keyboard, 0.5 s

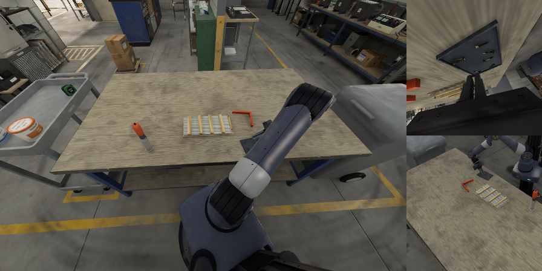R 305 647 476, -74 67 -5, 1 -6 -100, 6. Base. Camera 688, 0 80 61, 100 0 0

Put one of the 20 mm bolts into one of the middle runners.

> a65 r19 w24 k19 q6 l19 x6
